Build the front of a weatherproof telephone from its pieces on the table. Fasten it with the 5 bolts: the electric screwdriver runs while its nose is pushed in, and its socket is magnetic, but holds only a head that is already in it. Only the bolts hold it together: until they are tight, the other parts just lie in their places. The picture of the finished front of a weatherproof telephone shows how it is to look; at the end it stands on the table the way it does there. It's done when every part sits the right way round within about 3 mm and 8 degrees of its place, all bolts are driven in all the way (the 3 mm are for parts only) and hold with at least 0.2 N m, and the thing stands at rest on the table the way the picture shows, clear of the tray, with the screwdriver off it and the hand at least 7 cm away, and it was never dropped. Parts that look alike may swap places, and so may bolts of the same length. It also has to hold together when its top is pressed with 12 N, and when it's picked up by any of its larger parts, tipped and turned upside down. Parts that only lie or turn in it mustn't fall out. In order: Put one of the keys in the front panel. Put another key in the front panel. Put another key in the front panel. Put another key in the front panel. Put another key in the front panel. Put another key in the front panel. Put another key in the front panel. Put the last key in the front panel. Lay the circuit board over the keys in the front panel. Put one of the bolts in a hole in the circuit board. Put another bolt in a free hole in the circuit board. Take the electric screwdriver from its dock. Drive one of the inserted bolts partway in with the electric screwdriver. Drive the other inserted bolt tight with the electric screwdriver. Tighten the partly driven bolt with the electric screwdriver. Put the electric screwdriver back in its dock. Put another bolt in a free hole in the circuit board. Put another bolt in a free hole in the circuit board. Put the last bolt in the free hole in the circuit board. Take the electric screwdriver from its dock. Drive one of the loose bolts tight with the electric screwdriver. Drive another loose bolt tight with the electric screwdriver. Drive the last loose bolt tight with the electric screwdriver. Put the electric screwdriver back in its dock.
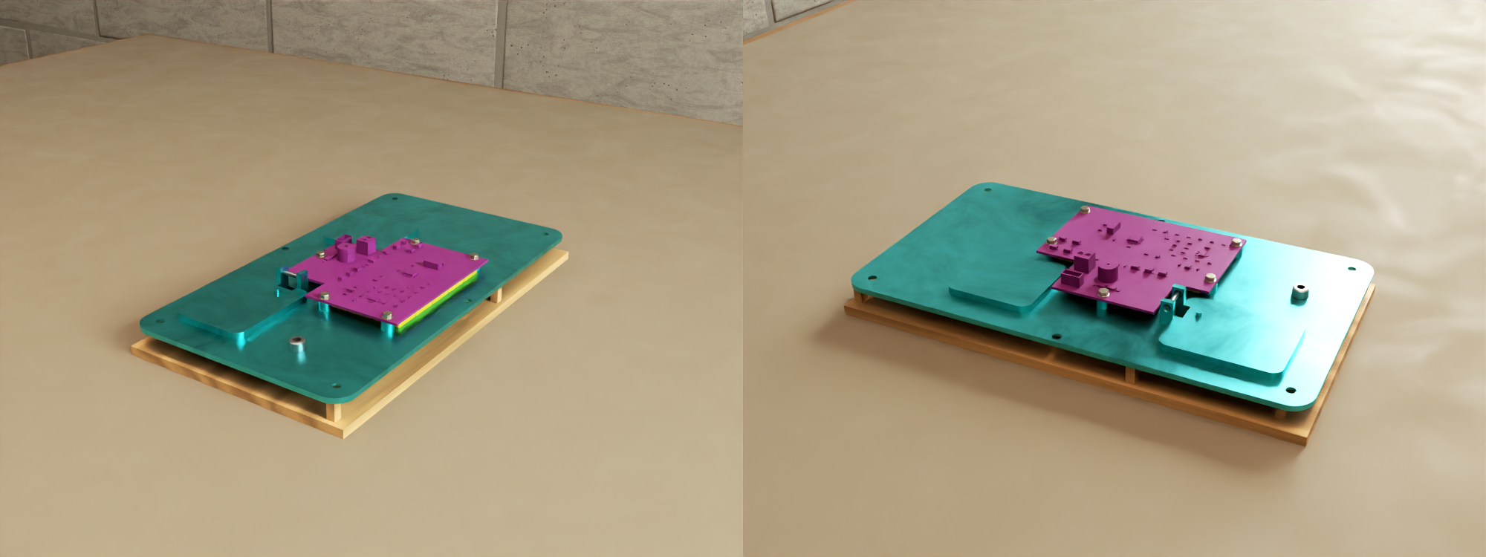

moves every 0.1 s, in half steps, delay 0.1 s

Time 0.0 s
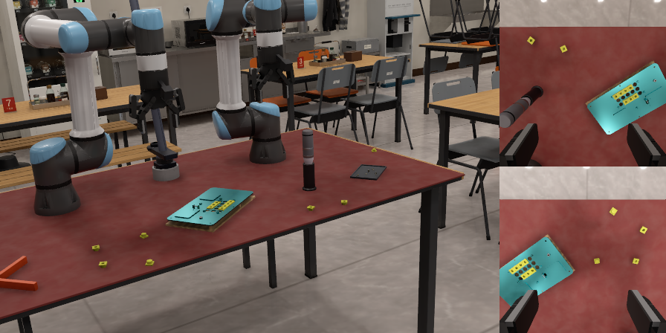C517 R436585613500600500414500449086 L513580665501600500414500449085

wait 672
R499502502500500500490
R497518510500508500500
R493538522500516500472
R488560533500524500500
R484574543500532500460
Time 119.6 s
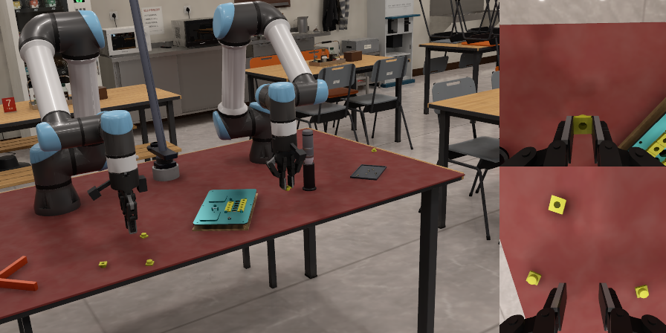C517 R411645595500600500464500593034 L519644658501600500409501458019

R430520436499534502497 L438500490500592500500
R451528455500524500500 L440500491499592502500
R474532474499514502500 L440500491499590502500
R490530490499506502500 L441502492500588500500
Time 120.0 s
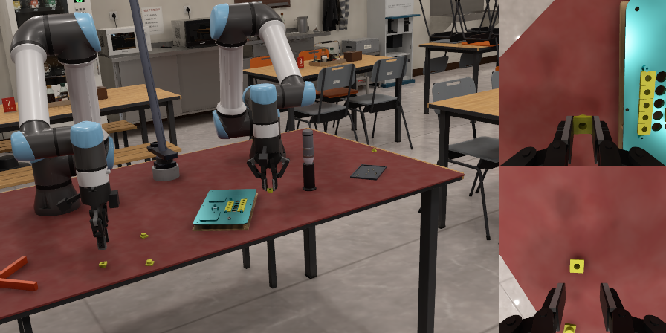C517 R396650582500600500489500599037 L506644656501600499403501526019

R500520497 L441502492500588500500
R502512501 L443506490500590500500
R502504501 L444512489500590500500
L443516490499590502500
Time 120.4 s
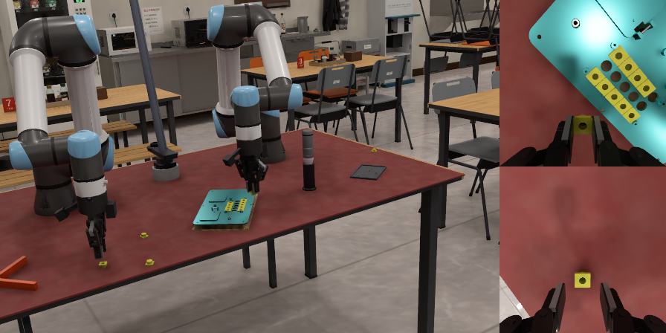C517 R395655580500600500491500600037 L493645654501600500441501581019

L443516493499586502500
L458520494500568500500
L472524494500544500500
L484524495499524502500
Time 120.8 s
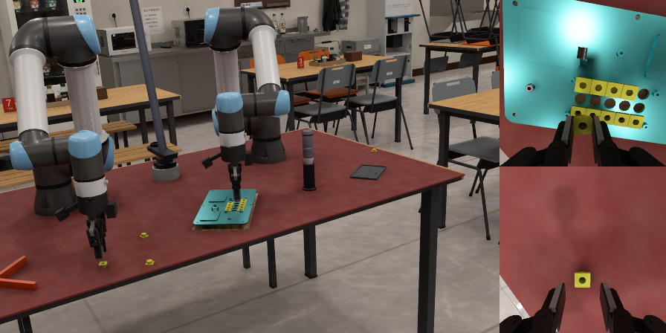C517 R395654580500600500491500600037 L481648652501600499499501600019

L494518498
L498508499
L500502500500500500500
hold
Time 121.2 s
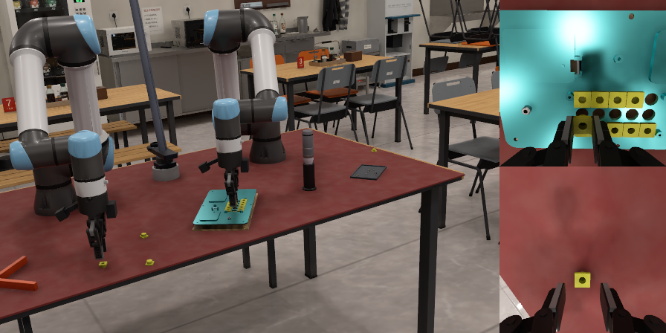C517 R395654580500600500491500600037 L479652651500600499510501600019

hold
hold
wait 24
R500502500500500500495 L500502500
R502514501 L500506500502502501500
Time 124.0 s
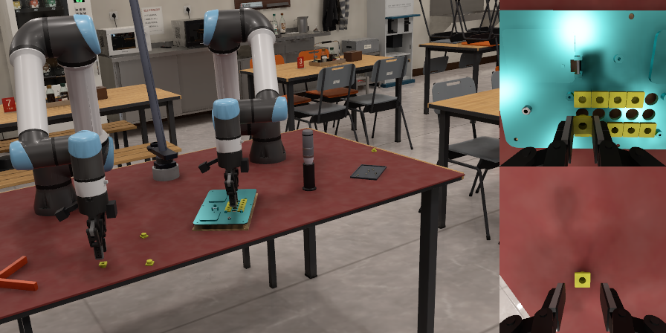C517 R395654580500600500491500600037 L479652651500600499510501599019

R502526501 L500512497503502500500
R500526500 L500514497
R501520498 L500512500
R501514498 L500506500
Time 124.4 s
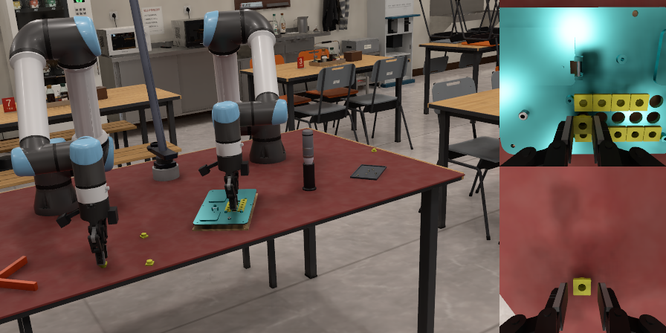C517 R395659580500600500491500600032 L479655651501600500511500599019

R500508500500500500503 L500504500
R500504500500502500503 L499504502
R500502500500502500503
R500500500500500500495 L500504500
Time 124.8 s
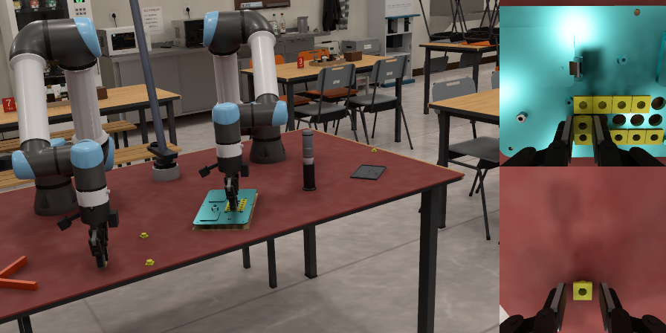C517 R395661580500600500492500600035 L479656651501600500511500599019

hold
hold
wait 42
R500500500500500500484 L500500500500500500515
L500500500500500500504
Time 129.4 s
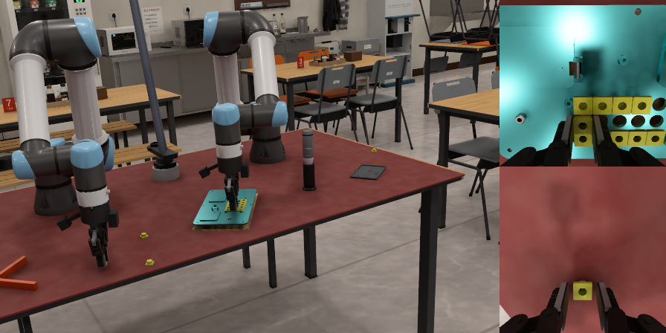C517 R395661580500600500492500600030 L479656651501600500511500599019

hold
hold
R502492501 L503492500
R502470504500498500493 L509470501
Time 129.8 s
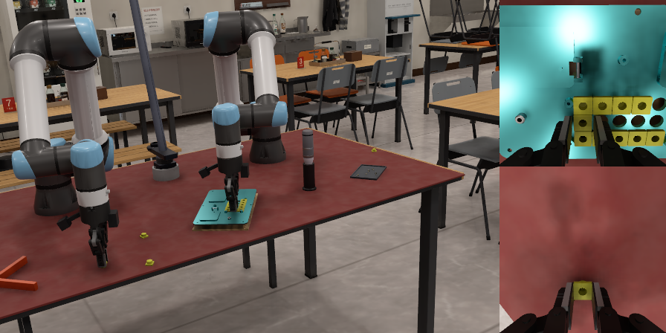C517 R395661580500600500492500600019 L479656651501600500511500599023

R512448514500492500504 L526458504500496500500
R531440535500482500500 L563470509500488500500
R548444553502474501500 L592486513502482501505
R559452565502468501500 L607492514502480501500
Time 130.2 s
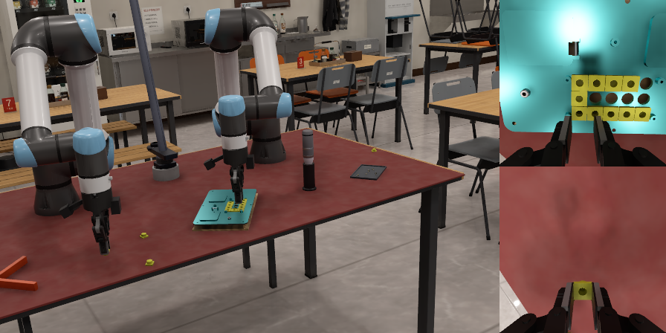C517 R399652584500600500485500599019 L486650652501600500507500600023

R564466572501466498500 L607494516500480500500
R568482577501466498500 L610494519500480500500
R567492578500468500500 L609494518501480498500
R564500579500468500500 L605494515501480498500
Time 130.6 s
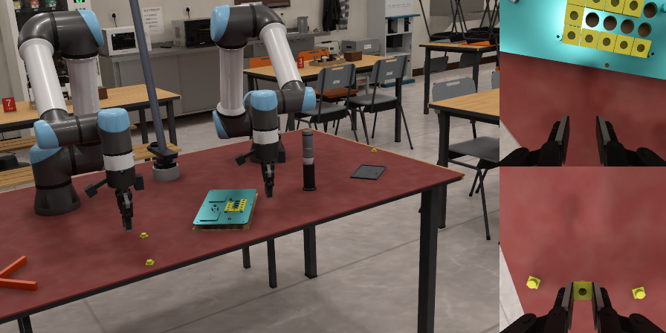C517 R412644599500600499461500592019 L510648656500600500492500600028

R563502580501468498500 L604494514500480497500
R565504580503468500500 L605494515501480498500
R569500578503468500500 L606494518500480500504
R571498576501468498500 L606492521500478500500
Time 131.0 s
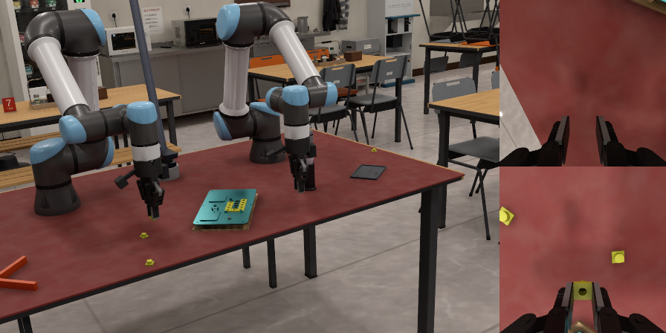C517 R427644617499600499440500580019 L533647659500600501476499597028

R568498577501468498500 L606492528500478497500
R567502574501468498500 L599494538501480498500
R567504574501468498500 L594494551501480498500
R566504576501468498500 L587494564501478498500
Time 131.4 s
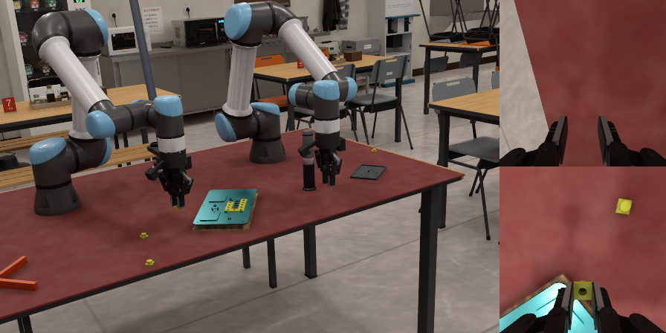C517 R442644633499600499422500563019 L556645666500600500461500592032

R566500576501468498500 L583496573501478498500
R566500576501468498500 L577498578500480500500
R569500575501466498500 L573498580500480500504
R567504574500468500500 L570500581501480498500
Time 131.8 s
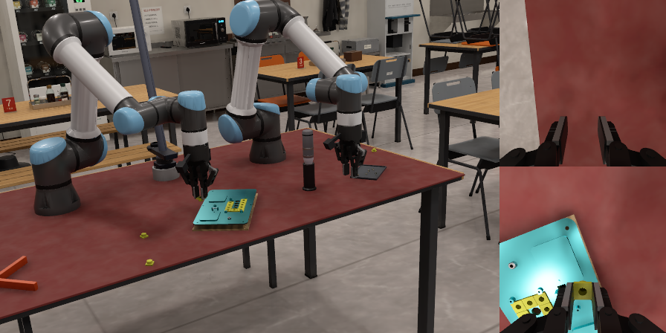C517 R456644650500600500409500542019 L574644681500600500447500585032

R566508573500468500500 L571502582501480498500
R560512566501470498500 L570502581501480498500
R552518558501476498500 L571502579501480498500
R536524539501484498500 L572500578501480498500
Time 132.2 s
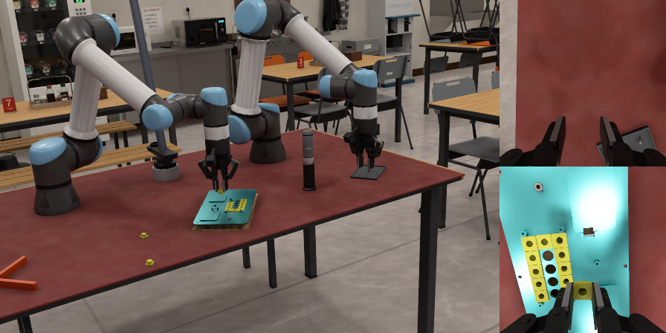C517 R471646666499600499402499519019 L590645699500600500434500575036

R520528520501490498500 L571498579501480498500
R507522508 L566502583501480498500
R502514501 L558504587502480501500
R500508500 L549504593502480501500
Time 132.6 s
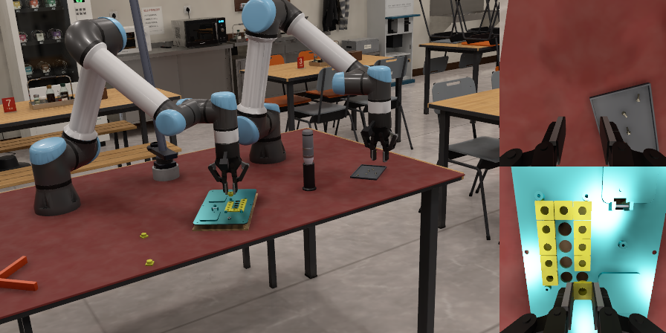C517 R476651672500600500401500510019 L605645717501600500424500565036

L538502597501480498500
L525502605501478498500
L517502609501478498500
L511502607503480500500
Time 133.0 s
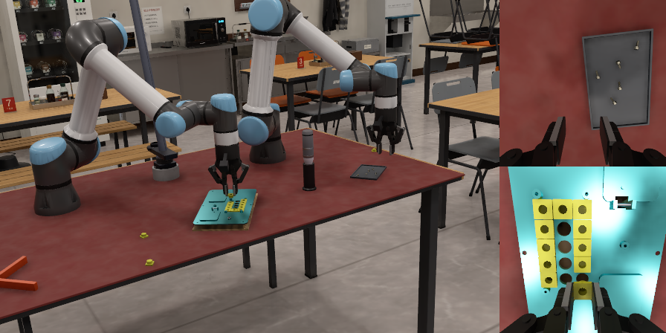C517 R476652672500600500401500510019 L614645739500600500414500551036

L509504606503480500500
L505506605501480498500
L502508606502480501500
L502508606502480501500
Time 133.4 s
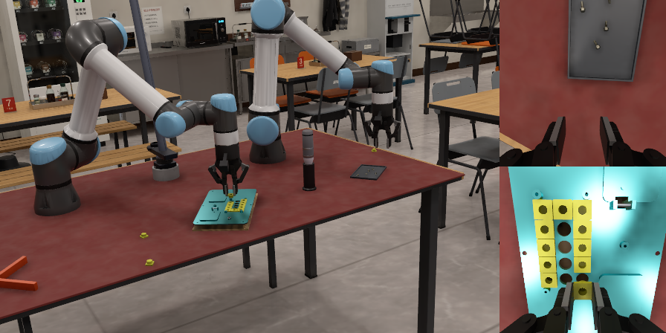C517 R476652672500600500401500510019 L616646762501600500407501538036

L504508610503480500500
L505506608503480500500
L506506606502480501500
L504508602502482501500
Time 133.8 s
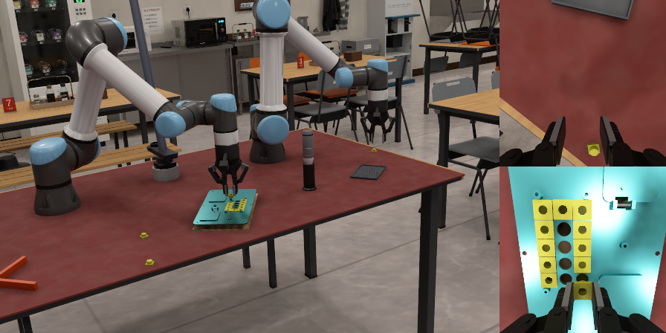C517 R476652672500600500401500510019 L617648786500600500403500523036

L502514588503484500500
L500522557501490498500
L500528530501494498500
L500526510
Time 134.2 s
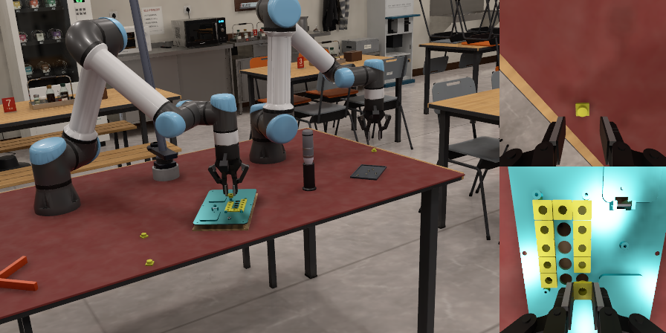C517 R476652672500600500401500510019 L617651804500600500401500512036

L500518503
L502506501502500501500
hold
hold
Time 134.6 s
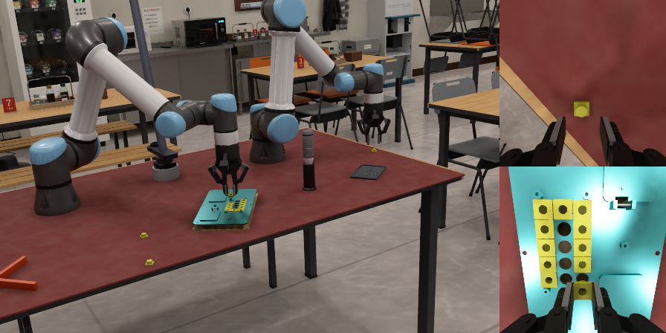C517 R476652672500600500401500510019 L617655806500600500401500510036

hold
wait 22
R500502500 L501504498500500500496
R501508498 L500516497
R500514497497500500500 L501526496501500498496
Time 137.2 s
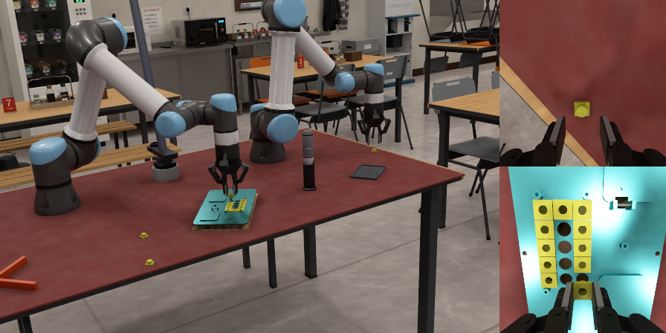C517 R476652672500600500401500510019 L617655806500600501401500510033

R500514497 L502524497
R500510500 L501518498498500499500
R502506501 L498512499
R500504500 L498508499
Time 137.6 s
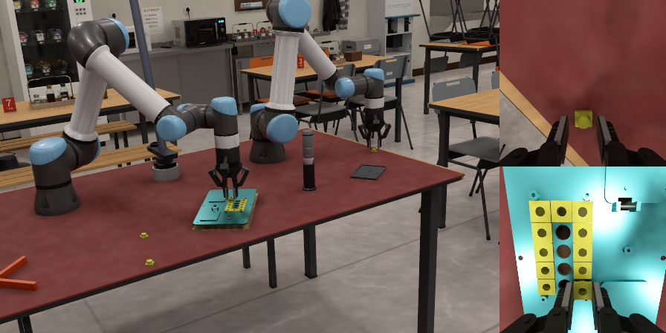C517 R476655671500600499401500510019 L618660805501600501401501511029

R500504500 L500504500
hold
R500504500
hold
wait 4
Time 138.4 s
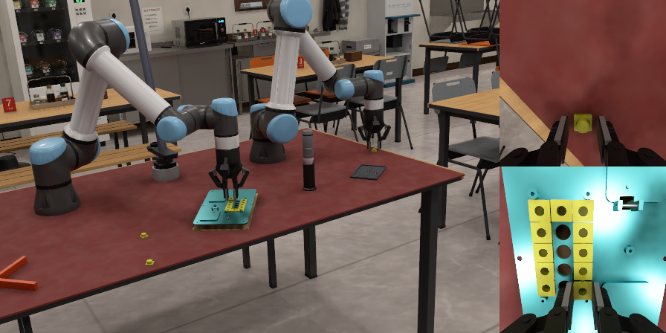C517 R476655672500600499401500510019 L618661805501600500401501511029

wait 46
R500500500
hold
hold
hold
hold
hold
hold
hold
hold
hold
hold
hold
hold
hold
hold
hold
hold
hold
hold
hold
hold
hold
hold
hold
hold
hold
hold
hold
hold
hold
hold
hold
hold
hold
hold
hold
hold
R500500500500500500514 L500500500500500500480
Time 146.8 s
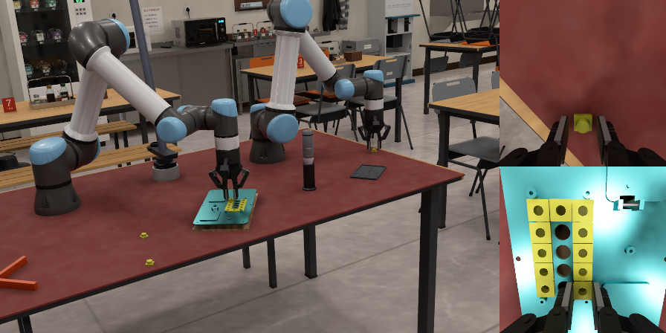C517 R476656672500600499401500510019 L618661805501600500401501511029

R500500500500500500504
hold
hold
hold
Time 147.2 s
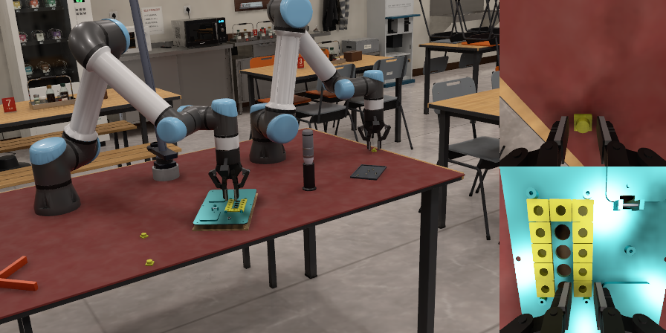C517 R476656672500600499401500510023 L618661805501600500401501511029

hold
hold
hold
R500494500 L500494500500500500495
R498474499503502500500 L500472500
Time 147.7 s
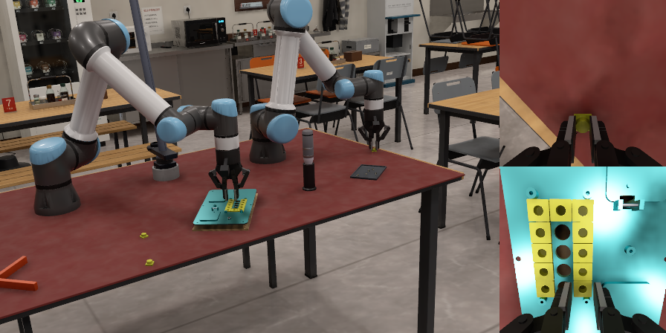C517 R476656672500600499401500510023 L617661805501600500401501511014

R497452498509506501503 L501448496501502498500
R490438490525518503500 L507428478502506497500
R480434483542530506500 L513422455502510494500
R477436478552538506500 L520426433501514491500
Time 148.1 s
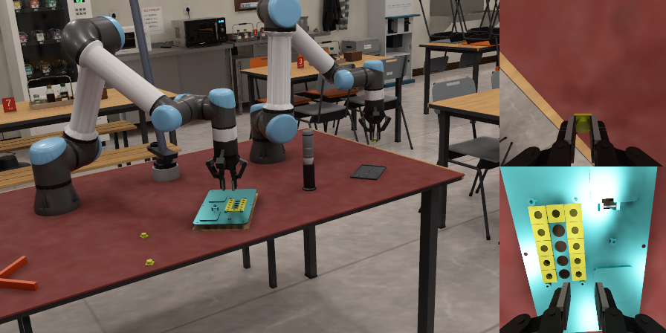C517 R474645670499599512402497520026 L619649801503600502401503514014

R475440477557540507504 L522434419503518490500
R475442477559540508500 L521440414503520490500
R475444477560540509500 L517444413501520488500
R474450474559540511500 L513454408499520487500
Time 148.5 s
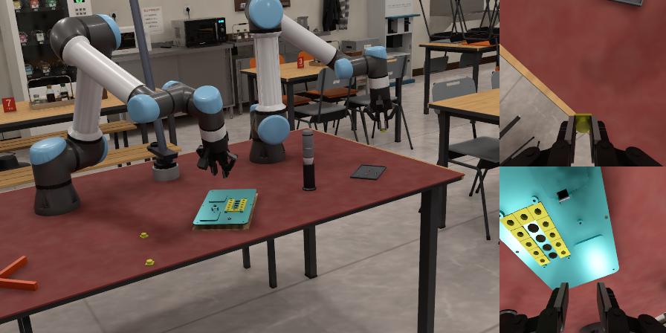C517 R469632666504587550412479543030 L623634784511599503404510527014

R471460469559538514504 L509462400498522486500
R464476461562532520500 L502472395498522486500
R459490455564526524500 L498482394498522486500
R457494451563518529500 L492492395498522486500
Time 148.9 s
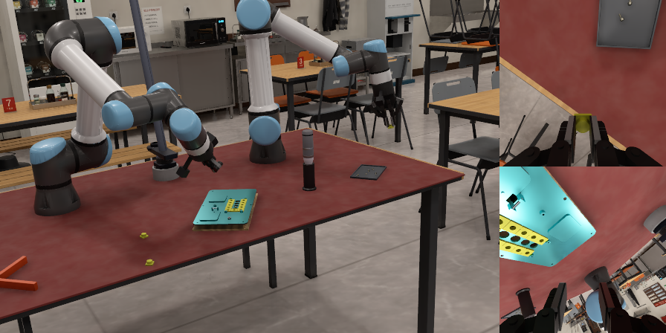C517 R462625658512559580429449549034 L624627762522598501411519542014

R455496450564514532503 L488498395496522485500
R455496450565512533500 L482500395495520486500
R455494450565508533500 L474502399494520488500
R453490449565504533500 L468502398494522488500
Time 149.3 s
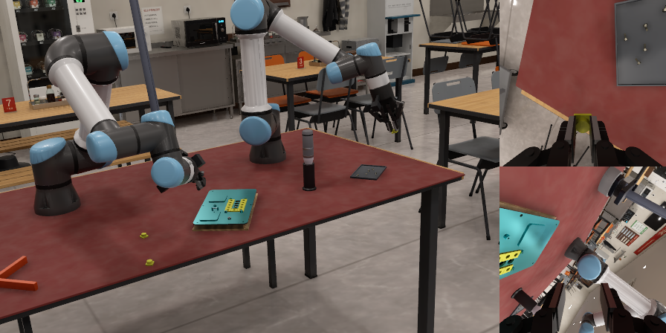C517 R452623648514521597449418526037 L621626739531595495421529555014

R454482451565500533500 L463502398492522487500
R456474455565496533500 L458504402492520487500
R460472463562494530500 L455504405493520490500
R469470482553492526500 L450502406493520490500
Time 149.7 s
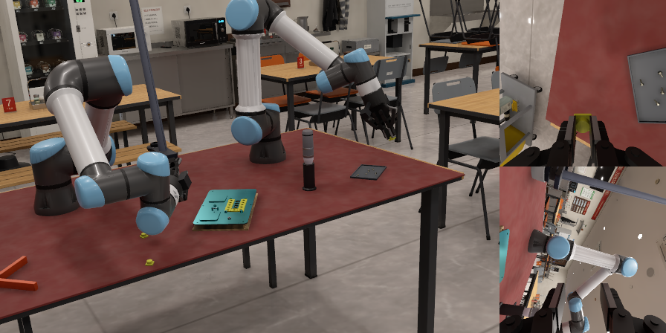C517 R442619638515480597472405485037 L612626717538591486434538565014

R480468503540492520500 L444498407490520490500
R490472520525496511500 L437498410490520490500
R497480528512498504500 L434498417491520491500
R501486526 L429498418490520490500
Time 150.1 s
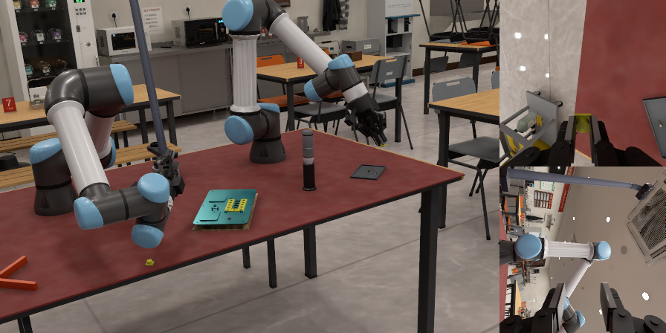C517 R439612639515459590484409462037 L599626697542587475447546571014

R503492517 L425498420489520492500
L422498423489520495500
L421498425489520495500
L419498431489518495500
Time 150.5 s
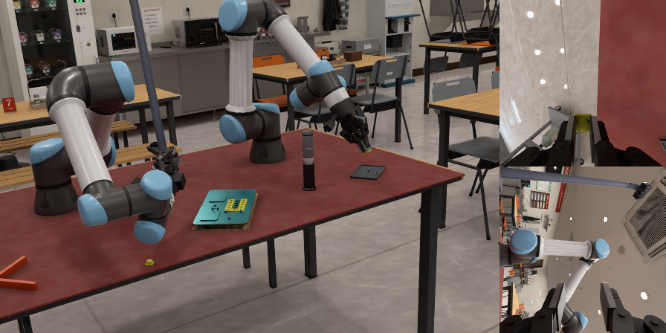C517 R439611642515458590484410460037 L583625680543582462461554574014

L416498436489518495500
L412496438488520493500
L410498444489520495500
L409496448488520496500
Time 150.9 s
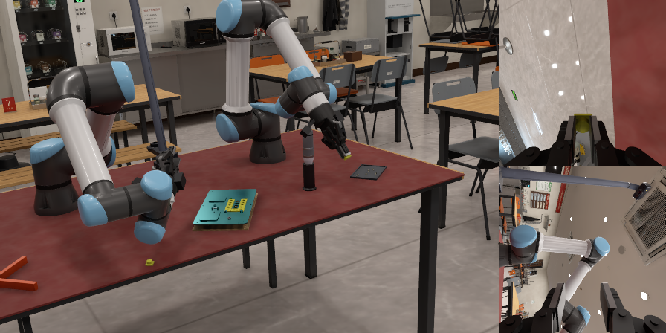C517 R439611642515458590484410460037 L564624666541577450474562574014

L408494450488518496500
L406494456487518498500
L401492460488520499500
L402488465488520499500
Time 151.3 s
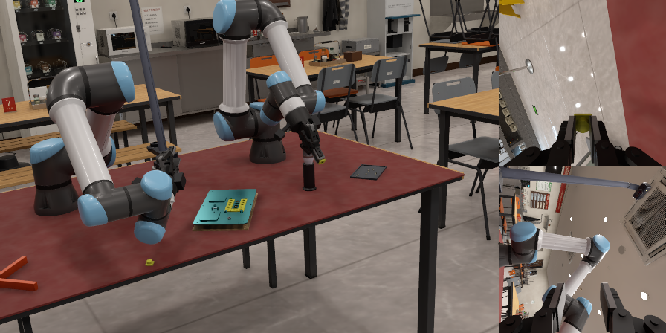C517 R439611642515458590484410460037 L543623655535571439486569571014

L404486469488518499500
L400482474488518499500
L401478480488518499500
L399478483487518501500
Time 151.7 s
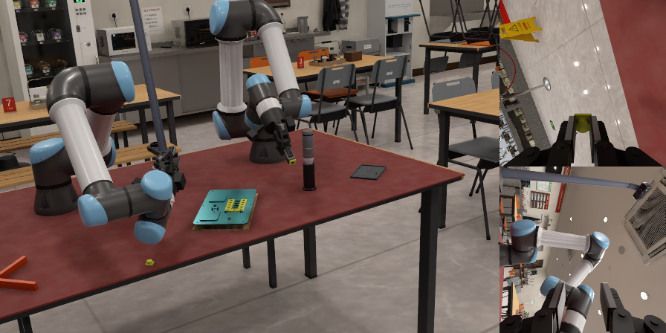C517 R439611642515458590484410460037 L521619649527565429496574567014

L395482485489518502500
L394484489489518502500
L392484492489518502500
L394484499489518502500
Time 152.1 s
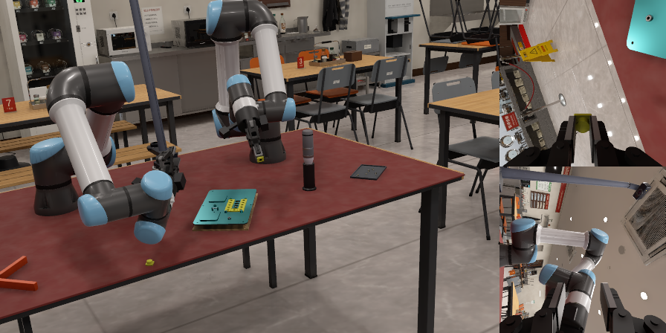C517 R439611642515458590484410460037 L497615646517559421504580560014

L394482506489520502500
L392482512488520503500
L394484516489518505500
L397482522489518505500
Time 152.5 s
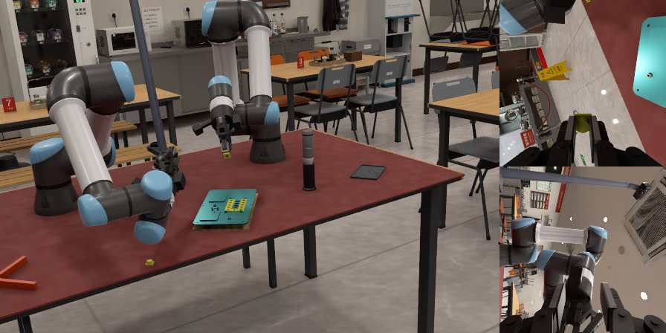C517 R439611642515458590484410460037 L474611648505552415510585552014

L396480523489518505500
L403482521492518504500
L413484518492516504500
L432486515493512502500
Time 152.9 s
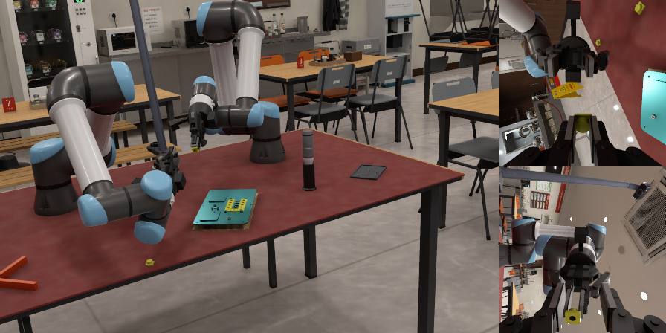C517 R439611642515458590484410460037 L452607653492545411514589544014

L453488510493510502500
L470492508
L482498504499504502500
L492500501
